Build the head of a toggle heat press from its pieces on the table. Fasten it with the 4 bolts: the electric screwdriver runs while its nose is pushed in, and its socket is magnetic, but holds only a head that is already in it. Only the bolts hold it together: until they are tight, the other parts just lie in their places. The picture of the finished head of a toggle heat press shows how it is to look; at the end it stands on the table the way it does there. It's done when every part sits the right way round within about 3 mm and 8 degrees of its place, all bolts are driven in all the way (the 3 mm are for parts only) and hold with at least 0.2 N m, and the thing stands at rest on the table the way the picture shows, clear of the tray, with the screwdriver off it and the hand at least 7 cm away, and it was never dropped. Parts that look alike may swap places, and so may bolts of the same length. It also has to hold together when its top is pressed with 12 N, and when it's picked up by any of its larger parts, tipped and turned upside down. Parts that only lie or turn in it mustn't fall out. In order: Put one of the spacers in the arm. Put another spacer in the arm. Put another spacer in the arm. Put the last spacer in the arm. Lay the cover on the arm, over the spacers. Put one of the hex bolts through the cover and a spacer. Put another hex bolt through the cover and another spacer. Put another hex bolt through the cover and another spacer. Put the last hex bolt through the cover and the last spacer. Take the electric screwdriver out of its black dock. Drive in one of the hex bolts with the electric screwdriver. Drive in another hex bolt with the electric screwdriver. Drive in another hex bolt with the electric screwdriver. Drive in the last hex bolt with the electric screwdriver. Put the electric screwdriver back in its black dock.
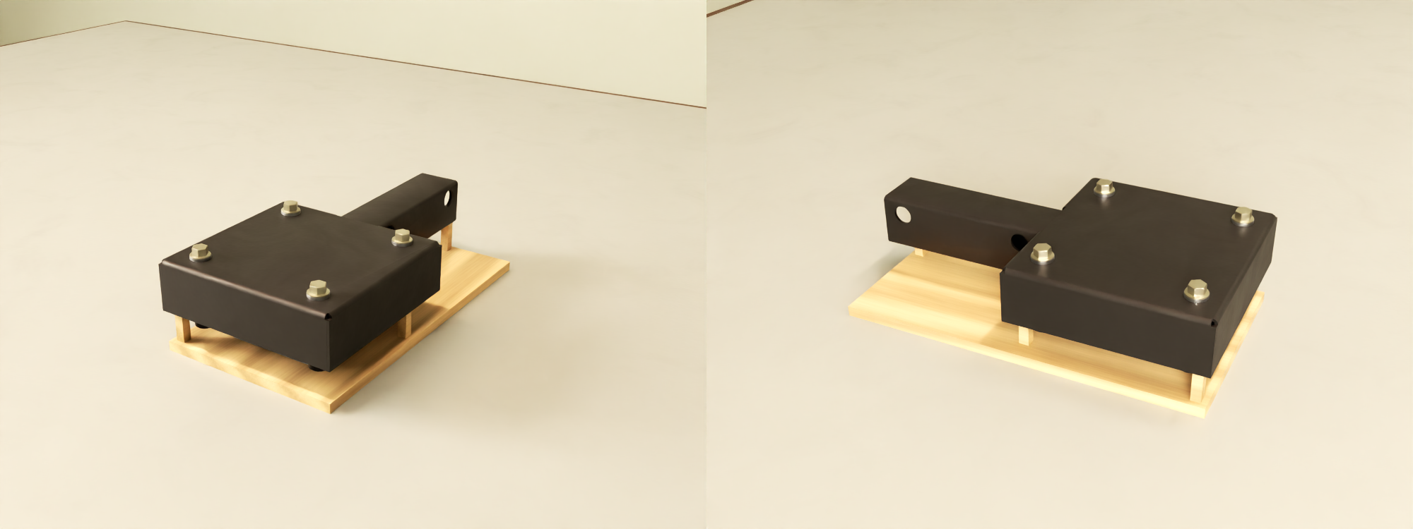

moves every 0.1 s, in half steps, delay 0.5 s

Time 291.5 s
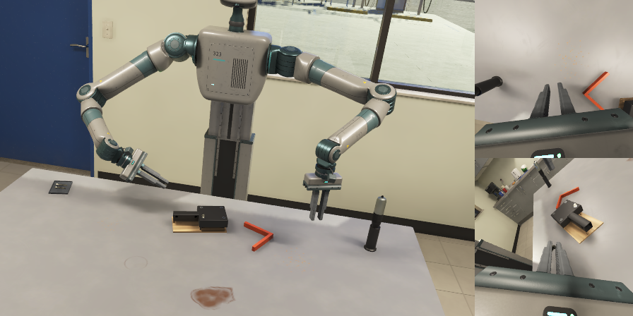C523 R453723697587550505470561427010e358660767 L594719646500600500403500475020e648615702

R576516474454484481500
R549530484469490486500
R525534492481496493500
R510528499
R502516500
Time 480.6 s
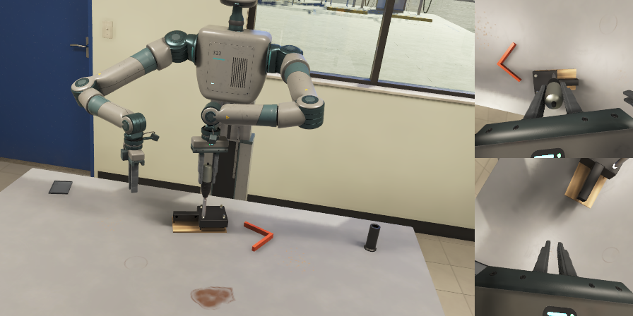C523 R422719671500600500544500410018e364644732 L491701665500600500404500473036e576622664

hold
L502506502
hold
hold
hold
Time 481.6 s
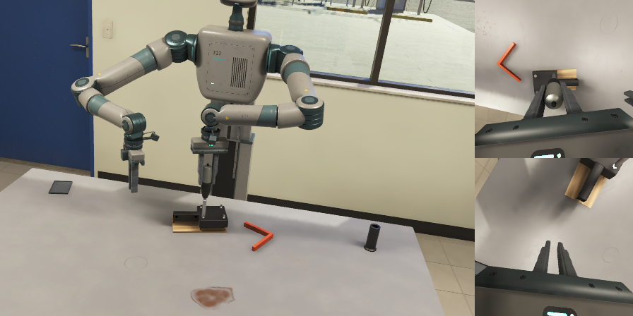C523 R422719671500600500544500410018e364644732 L491702665500600500404500473036e575622664

hold
hold
hold
hold
hold
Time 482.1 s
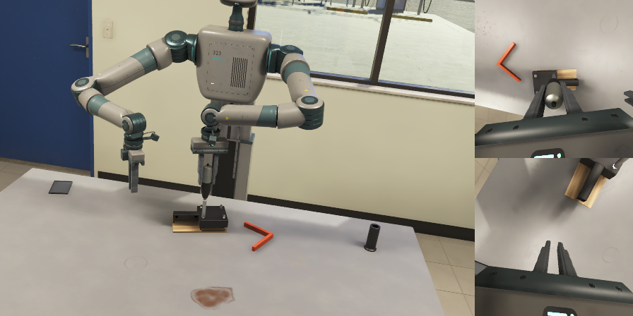C523 R422719671500600500544500410018e364644732 L491702665500600500404500473036e575623664

hold
L502498502
L502496502
hold
hold
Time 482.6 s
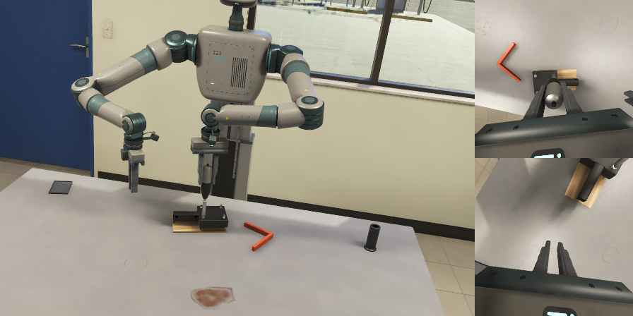C523 R422719671500600500544500410018e364644732 L491702665500600500404500473036e575623664

L502498502
hold
hold
hold
hold
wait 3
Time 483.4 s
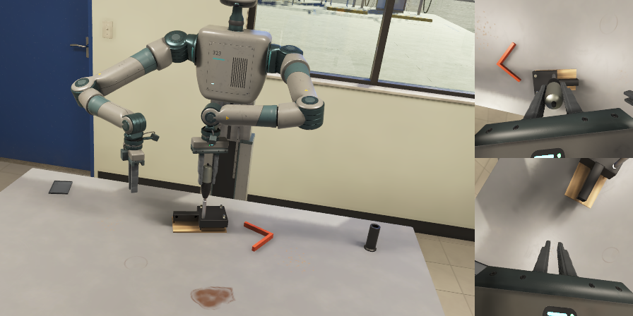C523 R422719671500600500544500410018e364644732 L491701665500600500404500473036e576622664

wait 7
L502500502
L502506502
L502510502
L502510502
hold
L502506502
hold
L502502502
L502498502
L502494502
L502494502
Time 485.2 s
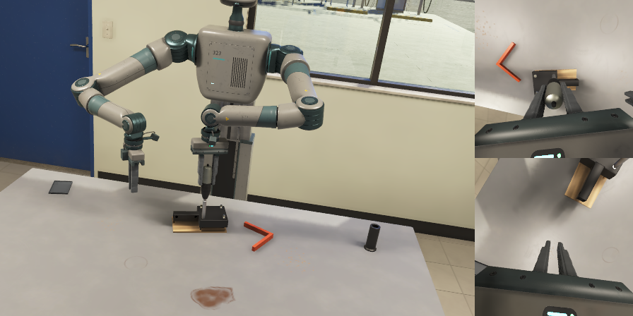C523 R422719671500600500544500410018e364644732 L491702665500600500404500473036e576623664

hold
L502496502
hold
hold
hold
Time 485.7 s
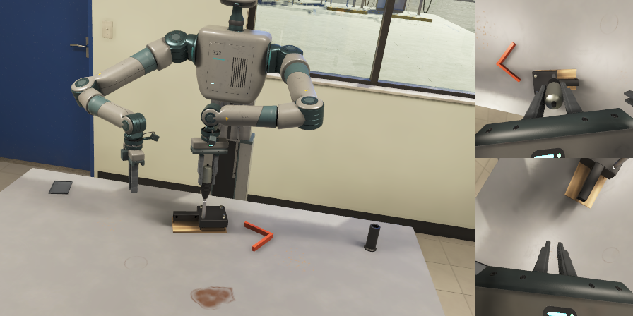C523 R422719671500600500544500410018e364644732 L491702664500600500404500473036e575623664

hold
hold
hold
hold
hold
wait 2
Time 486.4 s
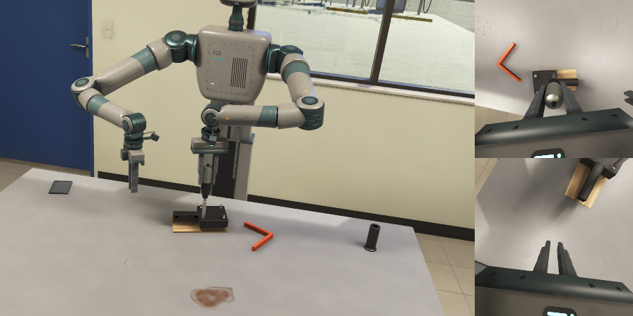C523 R422719671500600500544500410018e364644732 L491702664500600500404499473036e576623664

hold
hold
hold
hold
hold
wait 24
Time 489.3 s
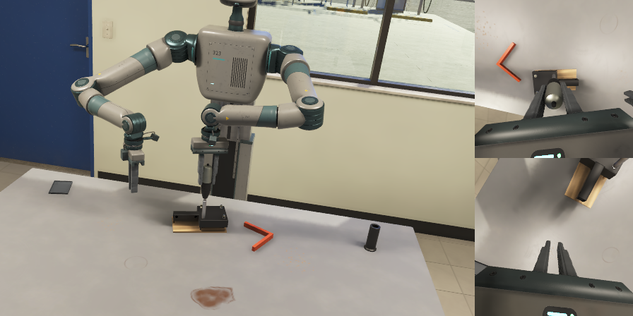C523 R422719671500600500544500410018e364644732 L491702664500600500404499473036e576623664

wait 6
L502492502
L502488502e500490498
L502478504
L501468510
L498466526
L496470546
L493480567
L492490579
L492498579e476508500
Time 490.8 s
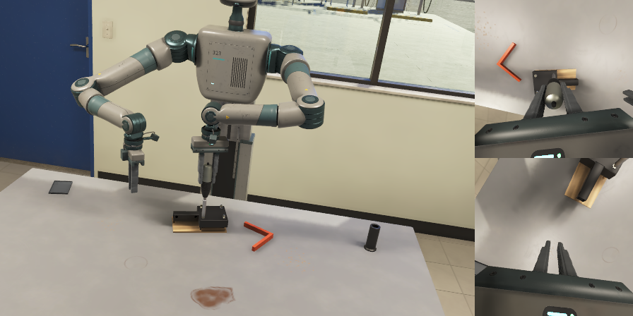C523 R422719671500600500544500410018e364644732 L491700665499600499404499473036e576622664

L491502569
L494502549
L498502528
L501500514
hold
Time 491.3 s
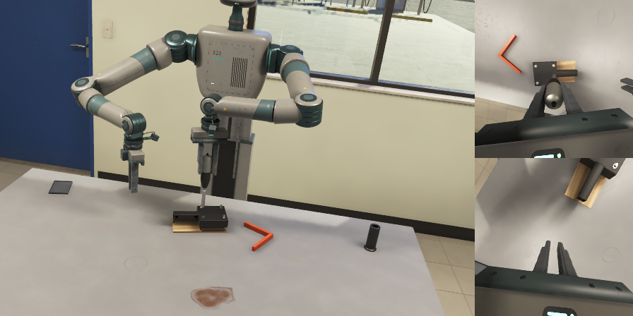C523 R422719671500600500544500410018e364644732 L489696676499600499404499473036e574620663

hold
L502496502
hold
hold
hold
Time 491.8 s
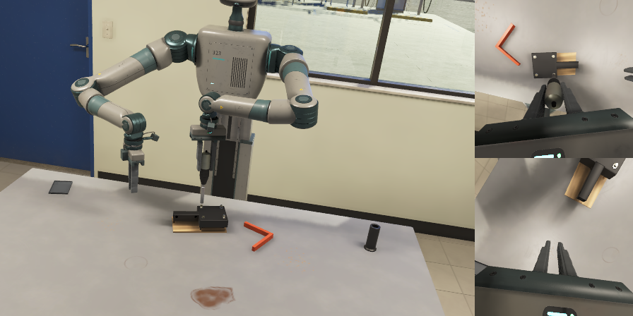C523 R422719671500600500544500410018e364644732 L488697684499600500404499473036e570622663

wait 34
L502500502
L504504502
L504508502
L504508502
L502506502
L502504502
L502502502
L502504502
hold
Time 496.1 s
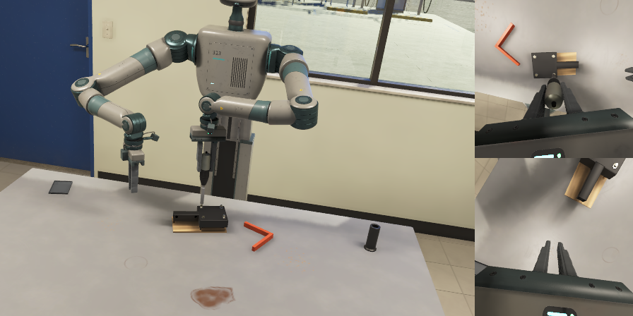C523 R422719671500600500544500410018e364644732 L488698684499600500404499473036e570623664

hold
hold
hold
hold
L502504502
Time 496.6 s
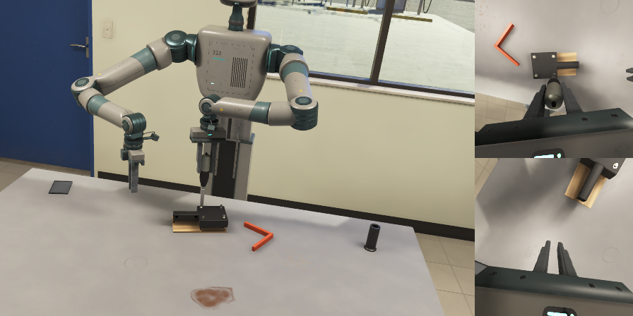C523 R422719671500600500544500410018e364644732 L488699684499600499404499473036e571624664

hold
hold
L504504504
hold
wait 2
L502500502
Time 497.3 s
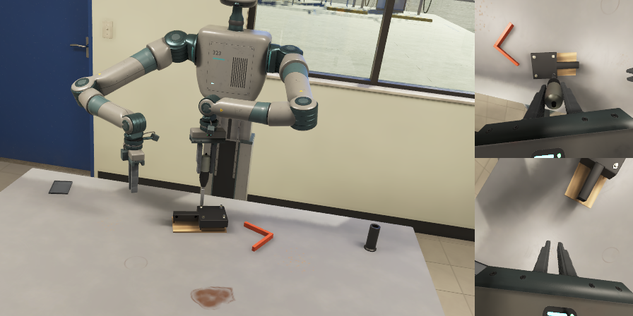C523 R422719671500600500544500410018e364644732 L488700684499600499404499473036e570624664

hold
L502502502
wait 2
L502502502
hold
L502504502
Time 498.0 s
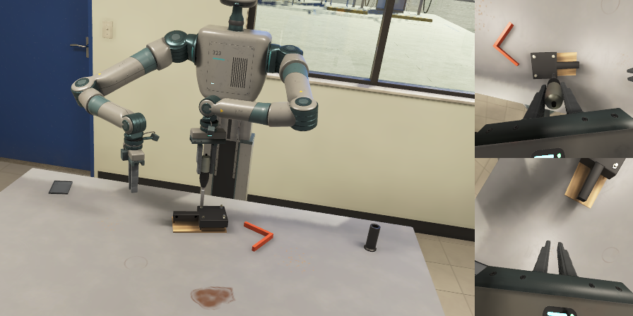C523 R422719671500600500544500410018e364644732 L488700684499600499404499473036e571624664

hold
hold
L504504502
L504506502
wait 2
L502504502
hold
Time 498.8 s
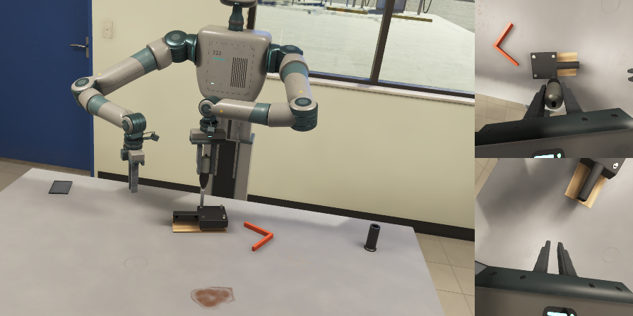C523 R422719671500600500544500410018e364644732 L488701684499600500404499473036e570625664

L502506502
hold
hold
hold
L504506502
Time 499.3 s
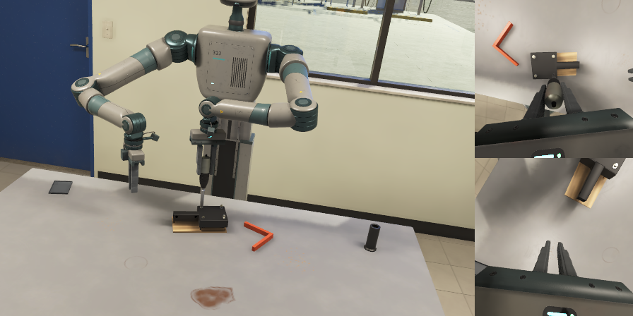C523 R422719671500600500544500410018e364644732 L488701684499600500404499473036e571625664

hold
L504506502
hold
L502506502
hold
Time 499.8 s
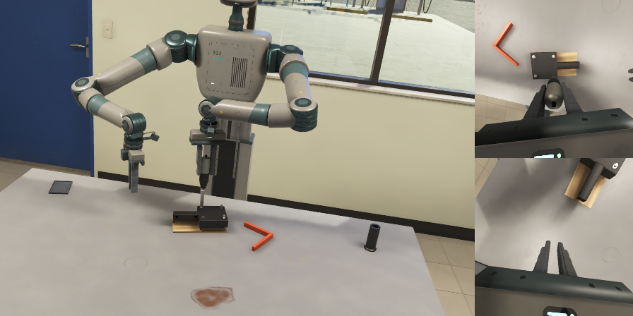C523 R422719671500600500544500410018e364644732 L488701684499600500404499473036e571625664

L502506502
hold
L502506502
hold
L504506504
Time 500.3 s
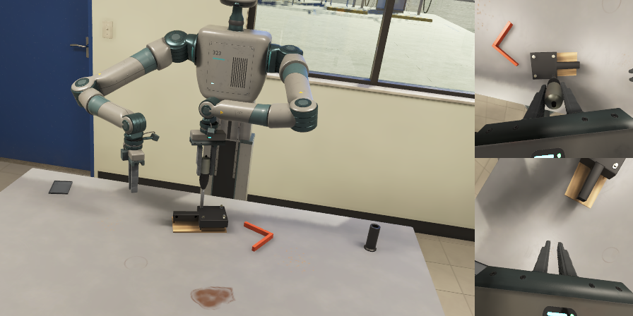C523 R422719671500600500544500410018e364644732 L488702684499600500404499473036e571625664

L504506502
L504508502
hold
hold
hold
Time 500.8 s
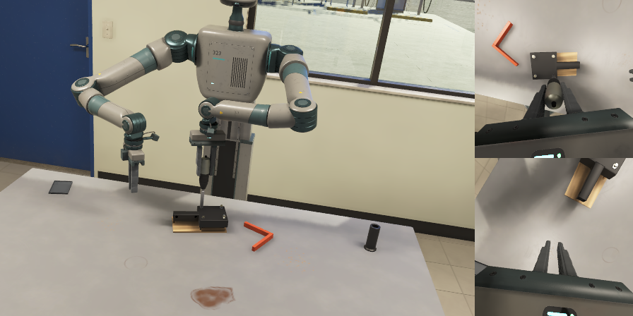C523 R422719671500600500544500410018e364644732 L488702684499600500404499473036e570626664

L502508502
hold
hold
hold
hold
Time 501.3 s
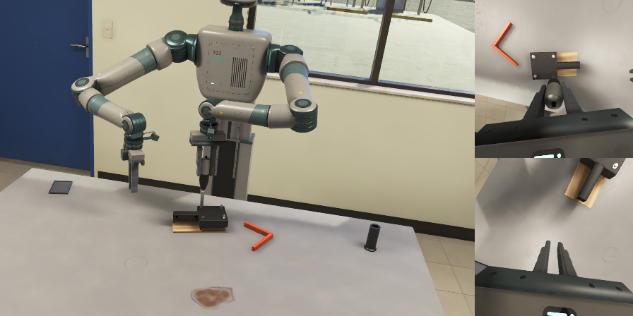C523 R422719671500600500544500410018e364644732 L488702684499600500404499473036e571626664

hold
hold
hold
L504506502
hold
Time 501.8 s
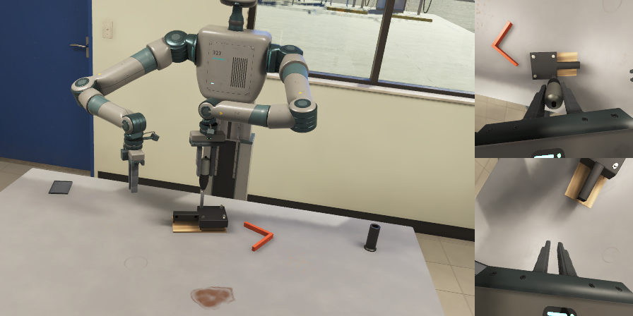C523 R422719671500600500544500410018e364644732 L488703684499600500404499473036e570626664

hold
hold
hold
hold
hold
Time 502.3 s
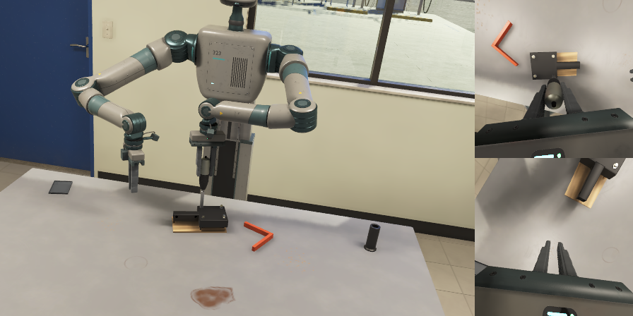C523 R422719671500600500544500410018e364644732 L488703684499600500404499473036e570626664

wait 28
L502502502
L504494502
L504484502
L504474498
L505466490
L506458473
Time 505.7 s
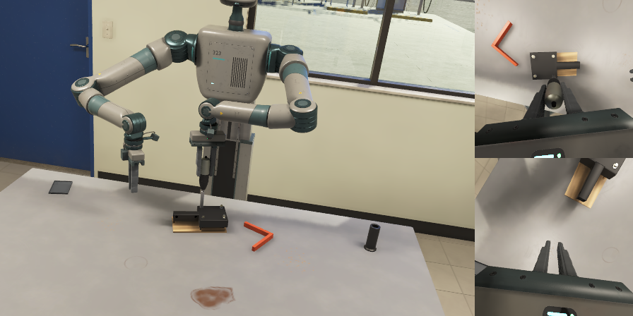C523 R422719671500600500544500410018e364644732 L488703684499600500404499473036e571626664

L508468451e514468495
L511480433
L514492421
L514500427
L514508443
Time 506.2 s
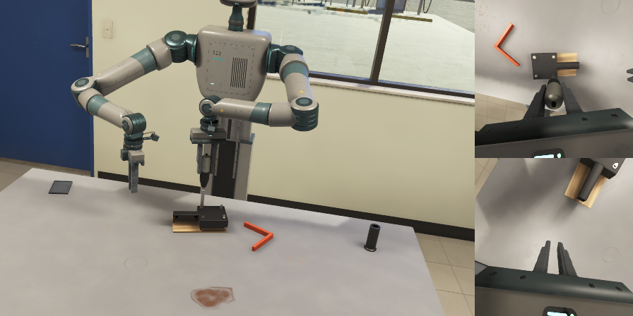C523 R422719670500600500544500410018e364644732 L488699683499600500404499473036e571624664

L509510463
L505510482
L502506494498500500500
L502502500
hold
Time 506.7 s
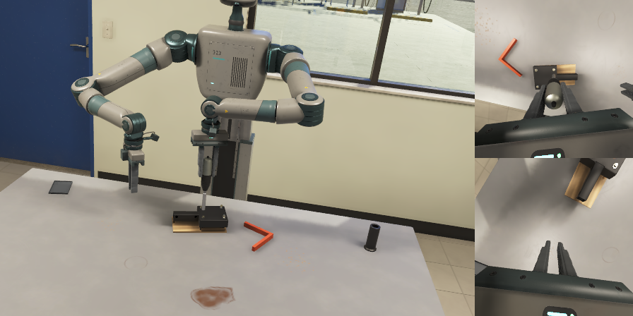C523 R422719670500600500544500410018e364644732 L491696668499600500404499473036e575619663

hold
hold
hold
hold
hold
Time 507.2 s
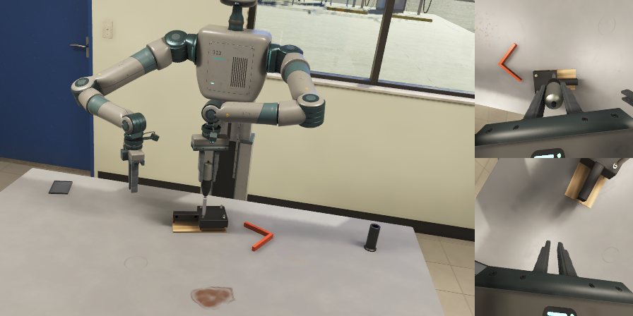C523 R422719671500600500544500410018e364644732 L491699664499600499404499473036e576620664

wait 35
L502500504
L502502504
L502506506
L502506504
L502506502
L502504502
L502502502
L502504502
hold
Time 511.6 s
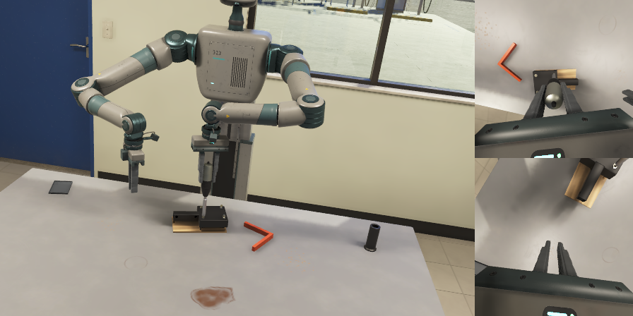C523 R422719671500600500544500410018e364644732 L491700665499600499404499473036e576621664

hold
hold
L502504502
hold
hold
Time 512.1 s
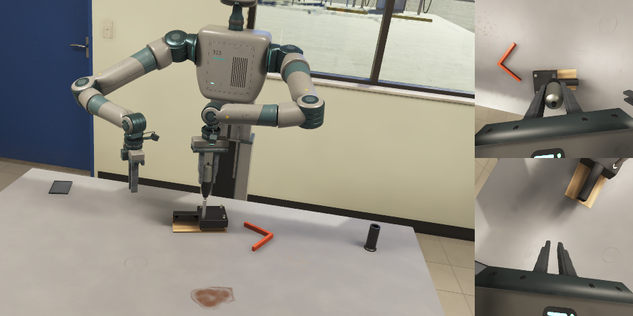C523 R422719671500600500544500410018e364644732 L491701665500600499404499473036e576622664

hold
hold
L504504502
hold
hold
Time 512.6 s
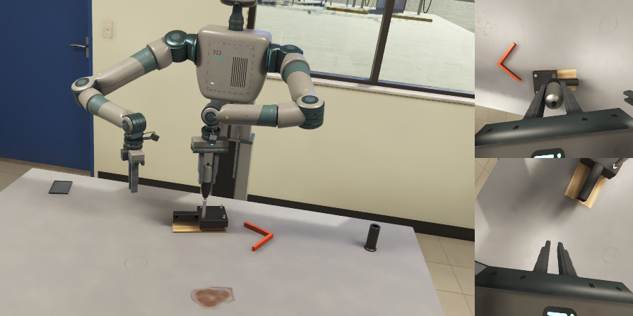C523 R422719671500600500544500410018e364644732 L491701665500600499404499473036e576622664

hold
L502500502
hold
L502502502
hold
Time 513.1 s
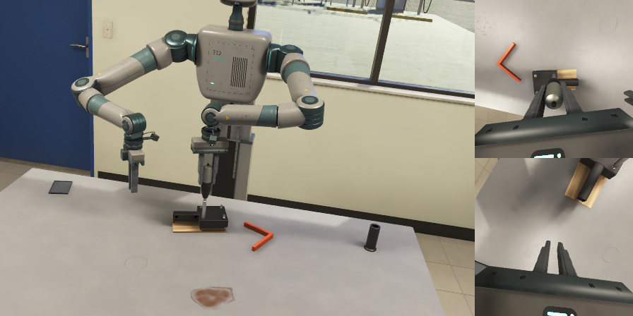C523 R422719671500600500544500410018e364644732 L491702665499600499404499473036e576622664

L504502502
hold
L504504502
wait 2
L502504502
L504506502
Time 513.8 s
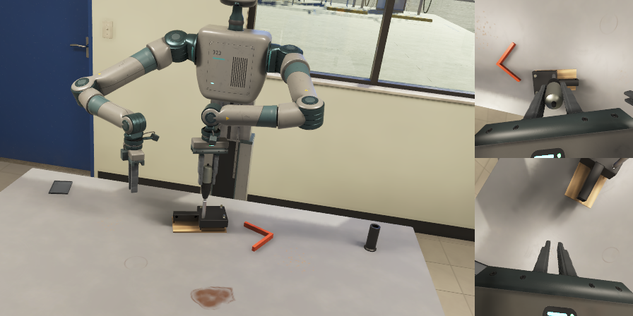C523 R422719671500600500544500410018e364644732 L491702665499600499404499473036e576623664

hold
L504506502
hold
L502506502
hold
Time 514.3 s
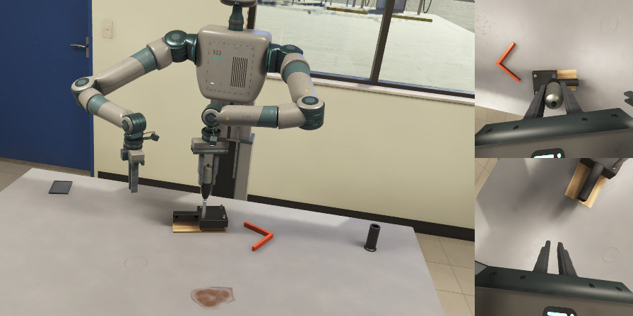C523 R422719671500600500544500410018e364644732 L491702665499600499404499472036e576623664

L502506502
L504506502
hold
hold
hold
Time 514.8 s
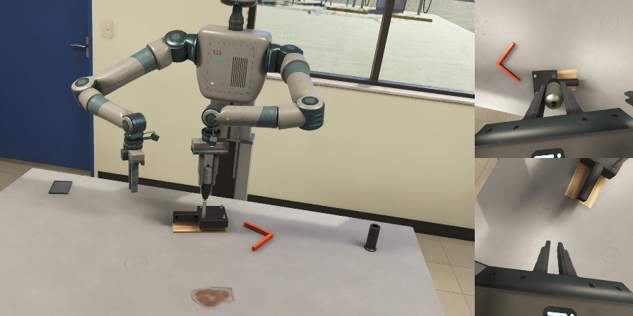C523 R422719671500600500544500410018e364644732 L491703665499600499404499473036e576623664

hold
hold
hold
hold
hold
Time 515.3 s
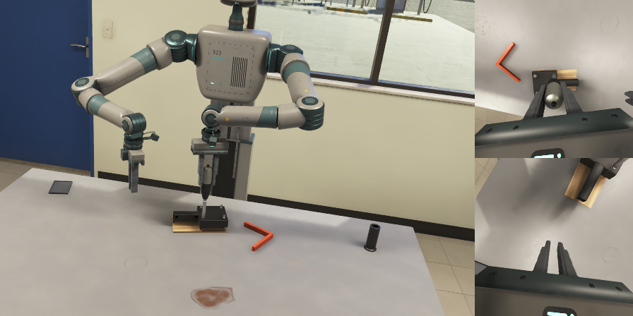C523 R422719671500600500544500410018e364644732 L491703665499600499404499473036e576623664

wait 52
L502500502
L502494502
L504482502
L506472504e504480496
L520464504
L537458507
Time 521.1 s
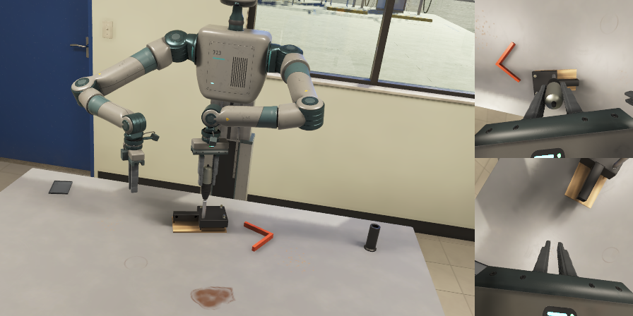C523 R422719671500600500544500410018e364644732 L491703665499600499404499473036e576623664

L561468513
L579482516
L585494514
L577502512
L553504510
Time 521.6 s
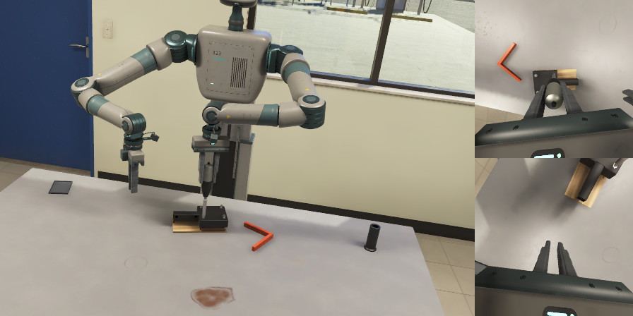C523 R422719670500600500544500410018e364644732 L492699665499600499404499473036e577621664

L531504508e527498508
L512502505
hold
L502498502
hold
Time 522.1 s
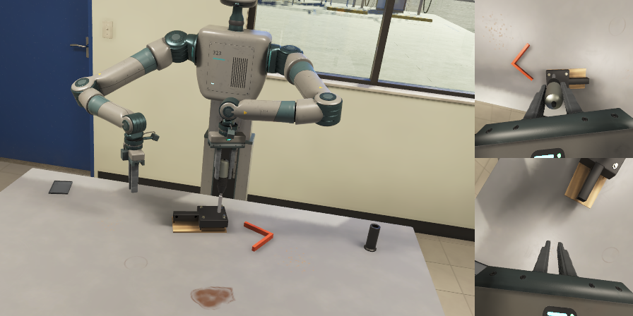C523 R422718671500600500544500410018e364644732 L507696667499600499404499473036e592618666

hold
hold
hold
hold
hold
hold
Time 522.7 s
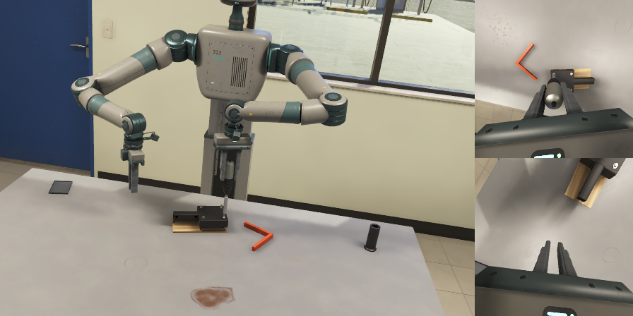C523 R422719671500600500544500410018e364644732 L511697668499600499404499473036e596618667

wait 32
L502500502
L502504502
L502508502
L502508502
L502506502
L502504502
hold
L502502502
L502504502
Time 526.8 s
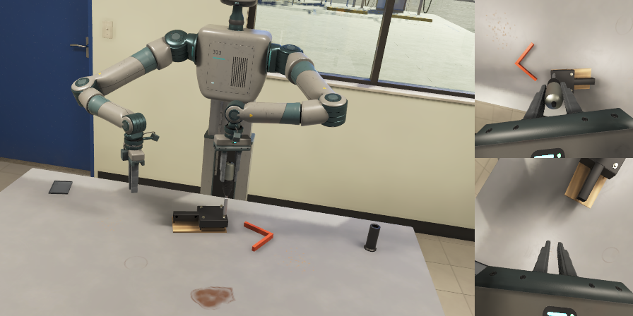C523 R422719671500600500544500410018e364644732 L511698668499600499404499473036e596619667

hold
hold
hold
hold
hold
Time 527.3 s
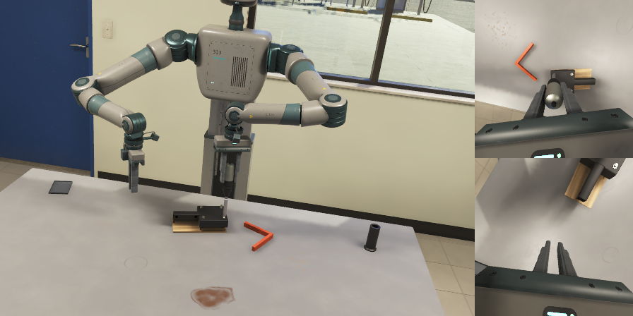C523 R422719671500600500544500410018e364644732 L511699668499600499404499473036e596620668

L502504502
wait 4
L504504502
hold
L502504502
L502502502
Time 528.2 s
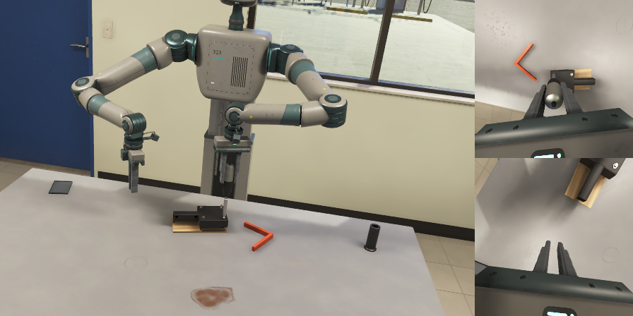C523 R422719671500600500544500410018e364644732 L511700668499600499404499473036e596620668

L502500502
L502502502
hold
hold
L502504502
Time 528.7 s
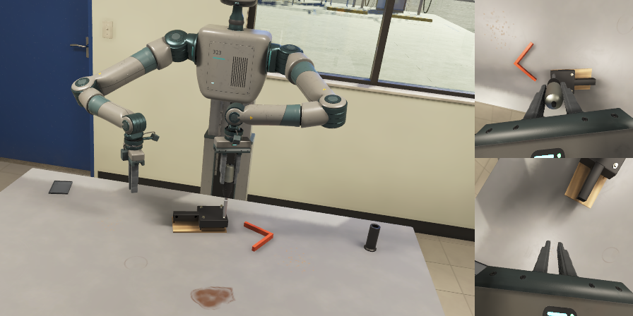C523 R422719671500600500544500410018e364644732 L511700668499600500404499473036e596621668

hold
L502506502
hold
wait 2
L504506502
hold
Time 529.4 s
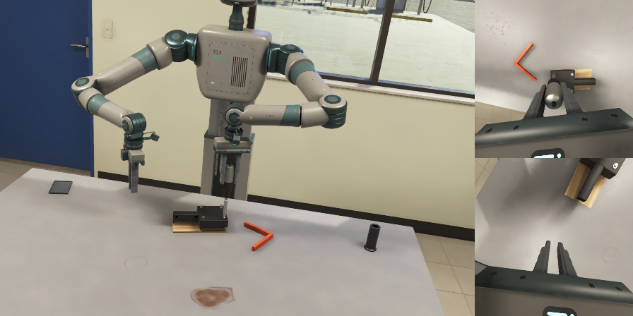C523 R422719671500600500544500410018e364644732 L511701668499600499404499473036e596621668

hold
L502506502
hold
hold
L502506502
